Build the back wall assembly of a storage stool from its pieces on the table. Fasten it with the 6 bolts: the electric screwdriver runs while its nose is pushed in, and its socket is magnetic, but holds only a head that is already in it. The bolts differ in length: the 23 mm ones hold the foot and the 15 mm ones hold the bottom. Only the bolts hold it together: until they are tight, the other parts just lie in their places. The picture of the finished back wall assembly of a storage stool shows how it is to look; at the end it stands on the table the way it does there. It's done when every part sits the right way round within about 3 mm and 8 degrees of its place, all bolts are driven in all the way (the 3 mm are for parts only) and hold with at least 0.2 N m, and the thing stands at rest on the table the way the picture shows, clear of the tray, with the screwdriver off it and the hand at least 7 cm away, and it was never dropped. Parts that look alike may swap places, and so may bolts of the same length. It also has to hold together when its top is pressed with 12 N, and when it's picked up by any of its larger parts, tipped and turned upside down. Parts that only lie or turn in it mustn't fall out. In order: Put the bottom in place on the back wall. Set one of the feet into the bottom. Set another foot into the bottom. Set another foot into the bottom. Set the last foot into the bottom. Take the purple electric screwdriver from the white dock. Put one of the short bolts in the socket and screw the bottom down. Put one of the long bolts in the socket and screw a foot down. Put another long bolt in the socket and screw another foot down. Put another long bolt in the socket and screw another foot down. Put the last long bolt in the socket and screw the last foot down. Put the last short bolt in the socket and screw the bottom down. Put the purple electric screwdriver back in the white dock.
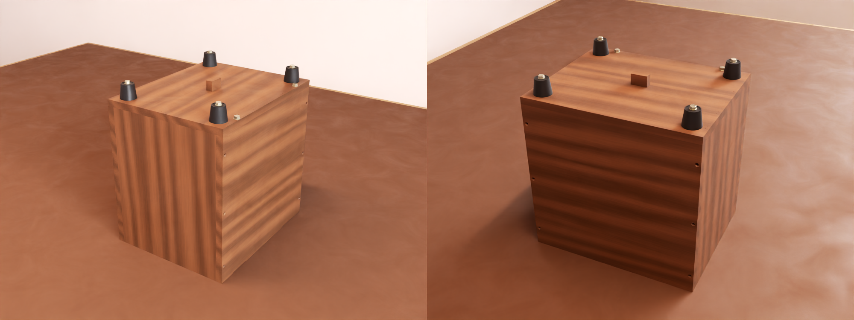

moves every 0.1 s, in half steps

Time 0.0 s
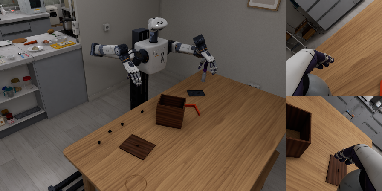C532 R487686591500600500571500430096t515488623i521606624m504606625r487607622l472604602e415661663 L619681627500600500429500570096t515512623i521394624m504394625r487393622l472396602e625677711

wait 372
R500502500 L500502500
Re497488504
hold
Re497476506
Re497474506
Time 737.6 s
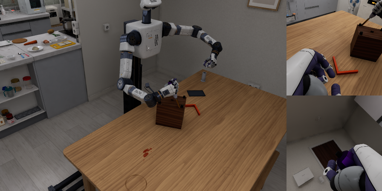C532 R559684587559485579563448443000t535564603i520538568m505536568r491532564l478530562e469715628 L632701686431571486480500598005t518467607i518439608m506456574r490459566l478461559e628657790

R492504502
R498498501
R499490498r499512489l501509484
R500484500500500500500i502509489
R498468501e491494491
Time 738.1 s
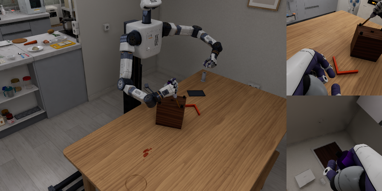C532 R558683587558484580562445444000t535564603i520538568m505536568r491532565l479530562e469715628 L632701685431571486480500598005t518467607i518439608m506456574r490459566l478461559e628657790

R499454503r499512488 Le502492499
R500438500
R500434500i501509489l500509484
R500452500
hold
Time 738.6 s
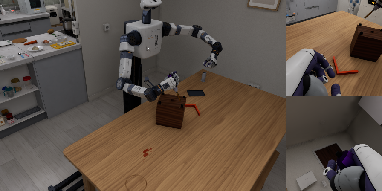C532 R558670587558484580562445444000t535564603i520538568m505536568r491532565l479530562e468713625 L632701685431571486480500598005t518467607i518439608m506456574r490459566l478461559e628656790

hold
hold
hold
R498498501
hold
hold
Ri500509489r498512488
hold
hold
Rl499509484
Ri501509489
hold
hold
hold
Rr499511487l500509484
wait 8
Rr499512488
Ri502509489
Rl501509484
hold
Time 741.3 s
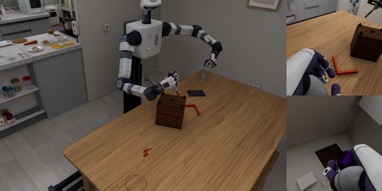C532 R557669587558484580562445444000t535564603i520537568m506536568r491532564l478530562e468713625 L632701685431571486480500598005t518467607i518439608m506456574r490459566l478461559e628656790

hold
Ri501509489
Rl500509484
Rm500510490
Rr498512488
hold
hold
hold
hold
hold
hold
Ri500509489
hold
Rr499512488
hold
hold
hold
hold
hold
Ri501509489
hold
hold
hold
hold
Rl499509485
hold
hold
hold
hold
Rl500509485
Ri502509489
hold
hold
hold
hold
hold
Ri501509489
hold
Rl501509484
hold
hold
hold
Ri500509489m500509489
hold
Rl500509485
hold
hold
hold
hold
hold
Rr498512489
Ri501509488m499510490
hold
hold
hold
hold
Rr499512488
hold
Rm500510490l499509485
hold
Ri502509489
hold
hold
Ri501509489
hold
Rl500509485
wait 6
Rl500509484
hold
Rm500509489
hold
hold
Rr498512487l501509484
Ri500509489
Rm500510490
hold
Rr499512488
R503498505498498501500
R505496513
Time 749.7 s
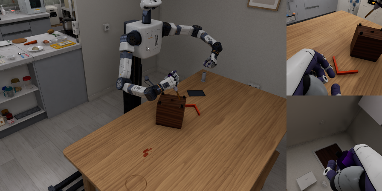C532 R558669588558484580562445444000t535564603i520537568m506536568r491532564l479530562e468713625 L632701685431571486480500598005t518467607i518439608m506456574r490459566l478461559e628656790

R511494530497496504500l500509485
R519490549498492505500
R527486569499488507500i501509489e489504506
R533484584500486509500
R538484595498486510500
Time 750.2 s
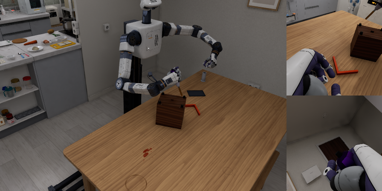C532 R563667601552486584568448449000t535564603i520537568m506536568r491532564l479530562e466714627 L632701685431571486480500598005t518467607i518439608m506456574r490459566l478461559e628656790

R542482598498484510500
R544482601498484513500
R544484601498484513500e508494494
R542486602499484512500
R539490601499482512500
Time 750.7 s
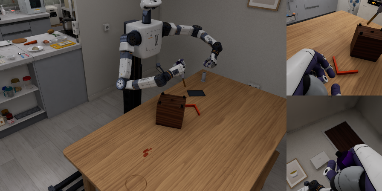C532 R573664626541491591579455459000t535564603i520537568m506536568r491532564l479530562e468714627 L632701685431571486480500598005t518467607i518439608m506456574r490459566l478461559e628656790

R539494601499482512500e522496491
R543498599498484510500
R545500598498484510500
R543498599497484511500i502510489
R541496600498484513500e541490488
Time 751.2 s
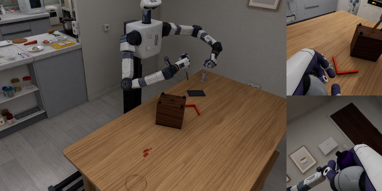C532 R583663651527494596588463472000t535564603i520537568m506536568r491532564l479530562e476714626 L632701685431571486480500598005t518467607i518439608m506456574r490459566l478461559e628656790

R539498601498484513500
R538498600499484512500
R538500598498484510500e555490496
R539506597498484510500l499509485
R540512599497484511500
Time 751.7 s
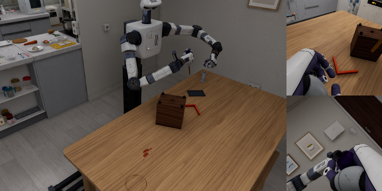C532 R591663674515495599594470484000t535564603i520537568m506536568r491532564l479530562e489712626 L632701685431571486480500598005t518467607i518439608m506456574r490459566l478461559e628656790

R540518599497484511500i501510490
R538524600497486511500l500509485
R538530600499484512500
R540532599499484512500e561496536
R542534598498484513500
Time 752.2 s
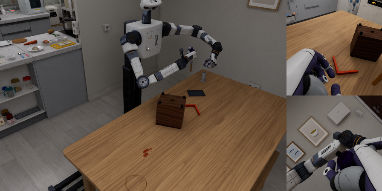C532 R601670701500496600598480500000t535564603i520538568m506536568r491532564l478530562e505711633 L632701685431571486480500598005t518467607i518439608m506456574r490459566l478461559e628656790

R542534593497486511500
R536532583497486508500
R530528570497488508500e544490533
R521518552498492505500e534484514
R515510533497496504500e524482499
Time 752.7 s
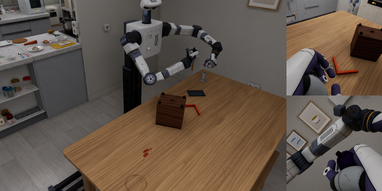C532 R609677719489496599599487511000t535564603i520538568m506536568r491532564l478530562e517710643 L632701686431571486480500598005t518467607i518439608m506456574r490459566l478461559e628656790

R507506519e515486494
hold
R501500502498500501500m499510490
hold
Ri500509489
hold
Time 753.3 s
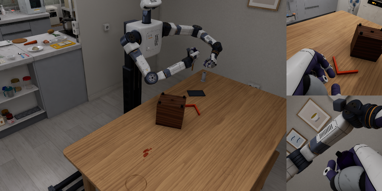C532 R610678723487496599599489512000t535564603i520538568m505536568r491532564l478530562e519708643 L632701686431571486480500598005t518467607i518439608m506456574r490459566l478461559e628656790

B500503500
Rl501509485 B500512500
Ri501509489 B500525500
Rm500510490 L505502504500500500500 B500539500
B500550499
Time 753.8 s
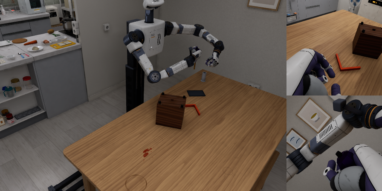C532 R618678731488496599599488512000t535564603i520537568m505536568r491532564l479530562e525708649 L639701694431571486480500598005t518467607i518439608m506456574r490459566l478461559e635656796

B500557499
Rr499512489 L502500504 B500561500
Rl500509485 B500563500
B500563499
B500558499
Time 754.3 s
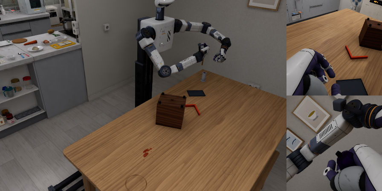C532 R641678755488496599599489512000t535564603i520538568m505536568r491532564l479530562e548708673 L663701718431571486480500598005t518467607i518439608m506456574r490459566l478461559e657656820

Ri502509489r498512488 B500550500
R495498496499500498500 B499541500
B499530499
B501516499
hold
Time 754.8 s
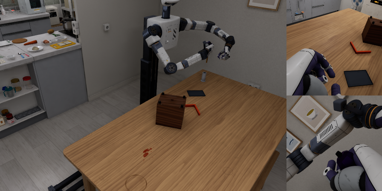C532 R653678768488496599599488512000t535564603i520537568m505536568r491532564l479530562e561708688 L675701731431571486481500598005t518467607i518439608m506456574r490459566l478461559e671656834

R498498492
Ri501509489
Rr499512488
hold
hold
